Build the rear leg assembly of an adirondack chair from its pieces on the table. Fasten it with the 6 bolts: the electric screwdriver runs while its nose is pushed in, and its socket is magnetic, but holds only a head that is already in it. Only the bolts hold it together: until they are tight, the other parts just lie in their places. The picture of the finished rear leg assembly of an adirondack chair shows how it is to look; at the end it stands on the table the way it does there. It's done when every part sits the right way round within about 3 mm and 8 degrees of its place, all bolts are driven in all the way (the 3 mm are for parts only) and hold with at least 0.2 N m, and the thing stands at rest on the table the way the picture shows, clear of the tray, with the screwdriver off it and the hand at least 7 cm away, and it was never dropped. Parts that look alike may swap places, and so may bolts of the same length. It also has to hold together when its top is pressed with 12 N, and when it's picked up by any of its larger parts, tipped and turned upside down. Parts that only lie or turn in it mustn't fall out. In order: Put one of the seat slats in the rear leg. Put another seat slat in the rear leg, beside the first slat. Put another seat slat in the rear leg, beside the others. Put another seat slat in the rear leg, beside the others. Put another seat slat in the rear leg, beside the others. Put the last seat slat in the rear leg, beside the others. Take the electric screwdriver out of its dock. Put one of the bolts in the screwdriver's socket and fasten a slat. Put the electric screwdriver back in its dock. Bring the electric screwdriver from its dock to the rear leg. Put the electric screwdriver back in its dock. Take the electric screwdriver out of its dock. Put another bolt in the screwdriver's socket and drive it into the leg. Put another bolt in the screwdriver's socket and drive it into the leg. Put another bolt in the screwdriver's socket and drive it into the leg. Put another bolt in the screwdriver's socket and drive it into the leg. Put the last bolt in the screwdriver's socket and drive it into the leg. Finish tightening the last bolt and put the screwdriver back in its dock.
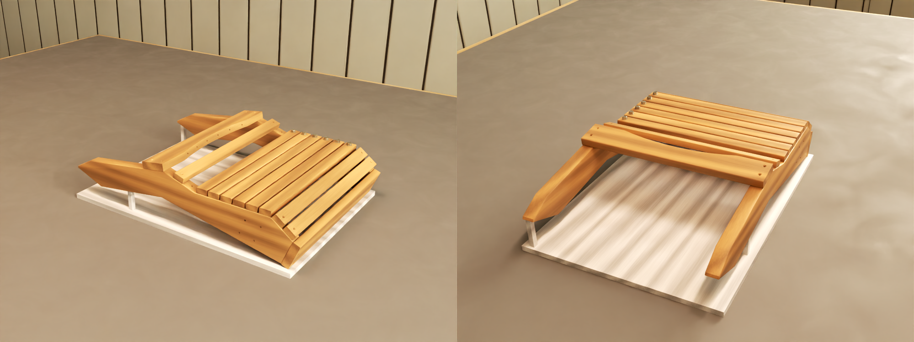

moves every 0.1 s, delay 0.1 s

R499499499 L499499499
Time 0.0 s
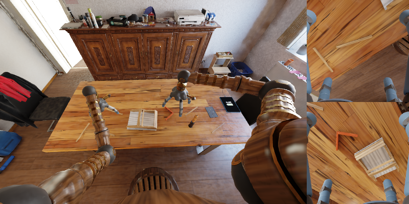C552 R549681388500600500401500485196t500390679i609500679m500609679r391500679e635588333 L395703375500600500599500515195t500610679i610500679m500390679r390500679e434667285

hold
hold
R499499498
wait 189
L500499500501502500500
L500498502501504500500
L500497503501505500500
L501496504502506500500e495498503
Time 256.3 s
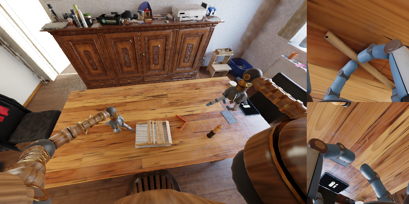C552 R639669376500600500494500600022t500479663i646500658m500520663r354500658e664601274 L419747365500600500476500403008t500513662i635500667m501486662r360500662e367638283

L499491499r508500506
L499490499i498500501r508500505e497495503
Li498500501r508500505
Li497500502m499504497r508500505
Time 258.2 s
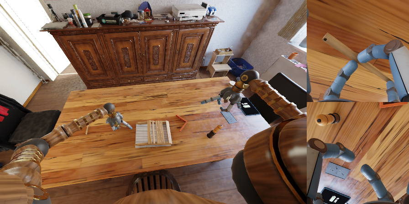C552 R624672374483599497511505599024t500478663i646500658m500522663r354500658e661609275 L420731365500600501474501403008t500513662i621500675m500486662r379500674e361631283

R452510493494515517500 L503460497499502499500
R452510491493515517500e484530500 L503460496500503498500
R453510491491515517500 L506465496501506495500
R453510491490514517500 L510471495501508491500
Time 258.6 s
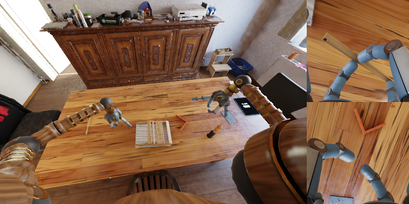C552 R605676371461592494529518594024t500478663i646500658m500522663r354500658e656620274 L422716364502600501470502405008t500513662i621500675m500486662r379500674e357627282

R453510492490514516500e481530499 L516479492502511485500e490498485
R452509492489514516500 L519485490505514481500
R451508492488513516500 L521490488507515478500
R450509492487512516500e477529499 L523492487508516477500
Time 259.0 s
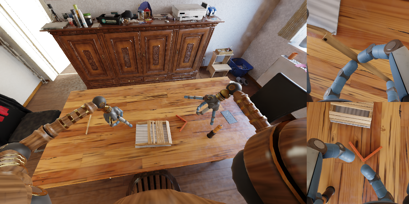C552 R583680368438578491541542581024t500478663i646500658m500522663r354500658e647633273 L430707361525597504455516412008t500513662i621500675m500486662r379500675e353625275

R450510492487511516500 L523494487510516476500
R451511493486510516500 L524495487512515476500
R451512492485509516500 L524494487514514476500
R452513492485509515500e470526497 L524494487515513477500
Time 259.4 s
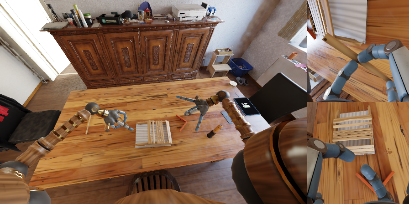C552 R561684365420559487540567562024t500478663i646500658m500522663r354500658e636646271 L442704356558581509447547429008t500513662i621500675m500486662r379500675e354634259

R452511492484508515500 L524493488515512477500
R452511492483507515500 L524493488516511477500
R451512492483506515500 L525494488517509478500
R450512491483505515500e466522497 L526494488518508478500
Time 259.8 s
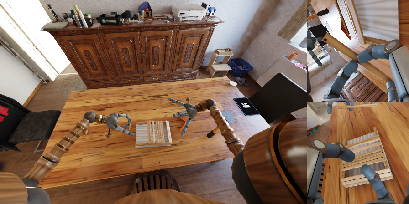C552 R539689362408536486528588537024t500478663i646500658m500522663r354500658e622658270 L454700351584553513457578454007t500513662i621500675m500486662r379500675e363647245

R451511491483504514500 L525494488519507478500
R452510493483503514500 L525495488520506478500m499504498
R454509493485502512500 L526495490518504480500
R456507493489501509500 L528495492515502483500e533519497
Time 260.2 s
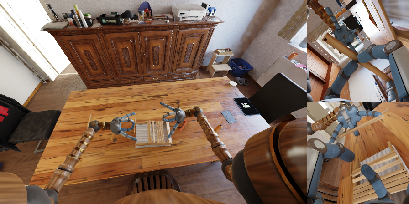C552 R514694358402508485507599508024t500478663i646500658m500522663r354500658e603669269 L467696346598515515487598486007t500513662i621500675m500486662r379500675e386665234

R460504494493501506500 L529496495512501488500m499504497e516509504
R465502494495501504500 L528498497508501492500e510505506
R472500495 L525499499504501496500
R479500496 L521499500
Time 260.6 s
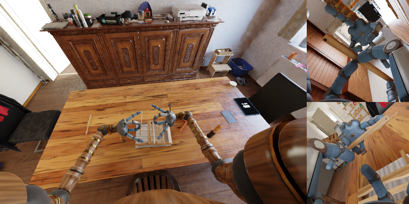C552 R500695356401500485500600500024t500478663i646500658m500522663r354500658e595672268 L478694345599500515500600499007t500513662i621500675m500486662r379500675e391667235

R486499497 L515499500500500500500
R492499497 L510500499
hold
hold
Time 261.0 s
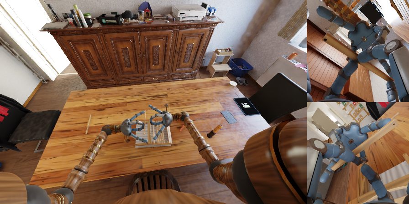C552 R494695355401500485500600500024t500478663i646500658m500522663r354500658e592673268 L484694346599499515501600500007t500513662i621500675m500486662r379500675e394669236

hold
hold
hold
R500499499
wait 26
R499499498e503499501
R496499498500502500500e507498498
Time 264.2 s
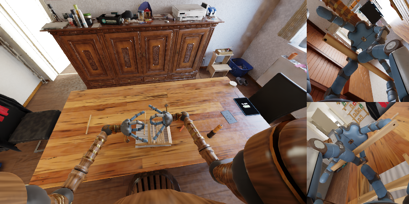C552 R494694355401500485500600500024t500478663i646500658m500522663r354500658e592673268 L484694346599500515500600500007t500513662i621500675m500486662r379500675e394669236

R492499497499505499500e509498493
R487498495499507500500e512497489 L501499499
R485499494499508500500e515496491
R486500495499507500500e516495495
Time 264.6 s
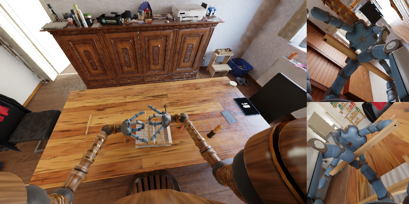C552 R490694355400501492501600499024t500478663i646500658m500522663r354500658e596672265 L484694346599500515500600500007t500513662i621500675m500486662r379500675e394669236

R487499496499505501500e512495500
R490499498e508496503
R491499499500502500500r504500504
R493499499r506500505e505498503
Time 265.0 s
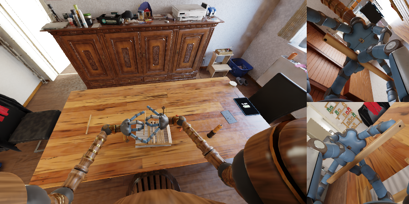C552 R485694354400500498500600498024t500478663i646500658m500522663r350500653e601670265 L483694346599500513500600499007t500513662i626500672m500486662r379500675e394669237

Rr506500506
R497499498r509499508
hold
Rt500505500m500495500r507500506
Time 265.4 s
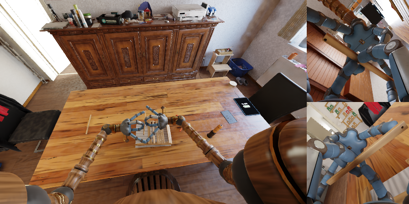C552 R484694353400501497501600498024t500478663i646500658m500522663r349500652e603669267 L483694345599500513500600499007t500513662i627500671m500486662r379500675e394669237

Rm500490500r505500505 Lt500497499
Rt500505500m500495500r504500504
Rt500505500m500495500
Rt500501499m500498499r506500506 Lt500497498m499505497
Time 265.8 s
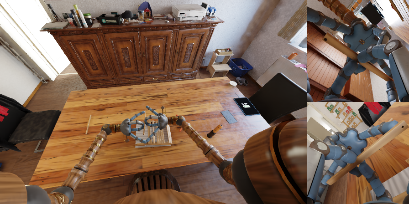C552 R484694353400501497501600498013t500483663i646500658m500515663r349500652e603669267 L484694345599500512500600499007t500513663i627500671m500486662r379500675e394669237

Rt500502498i497500502m500495497r507500507
Rt500503498i493500506m500494497
Ri492500506m500495497r508500508
Ri492500506r509500509
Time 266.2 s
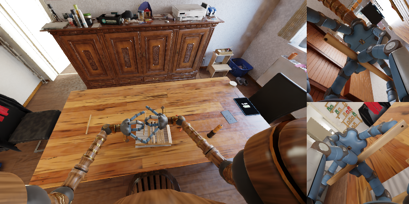C552 R484694353400501497501600498008t500486662i643500660m500513662r349500653e603669267 L483694345599500512500600499007t500513663i627500671m500486663r379500675e394669237

Ri492500506r510500509
Ri492500505
Ri492500505
Ri492500505r507500507
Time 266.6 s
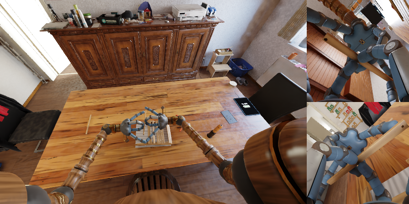C552 R484694353400501496501600498008t500486662i633500668m500513663r350500654e603669267 L483694345599500512500600499007t500513663i627500671m500486663r379500675e394669237

Ri492500504 Lt500496497
Ri493500504
Rr508500508
Lt500498498i496500502m500503498
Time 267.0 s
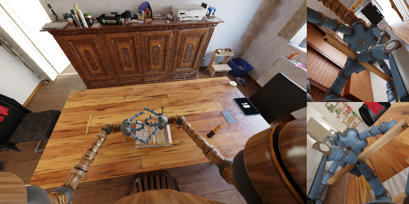C552 R484694353400501496501600498007t500486662i623500673m500513663r350500654e603669267 L483694345599500512500600499007t500513663i627500671m500486663r379500675e394669237

Rr510500509 Lt500499499i499500501m500501499
Rr511500510 Lt500501500i500500501m500499500
Rr512500510 Lt500502500i499500500m500498500
Rr510500507 Lt500503500i498500501m500497500
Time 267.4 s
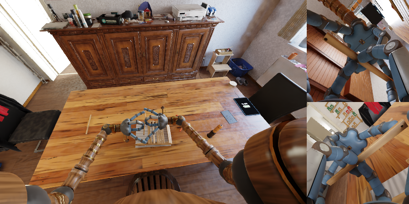C552 R484694353400501497501600498007t500486662i621500675m500513662r358500662e603669267 L484694345599500513500600499007t500513663i630500670m500486663r379500675e394669237

Lt500503500i499500500m500497500
Rr506500504 Lt500507500i504500498m500493500r494500497
Rr507500504 Li511500493r485500491
Rt500503498r507500504 Li513500491r484500489
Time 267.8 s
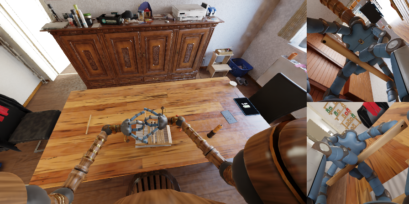C552 R483694354400501499501600498007t500486662i621500675m500513662r369500669e603669266 L484694346599500514500600500016t500518663i629500670m500482662r378500674e394669236

Li511500491r485500489
Rr505499502 Li508500494r489500491
Li505500496
L499499499r495500496
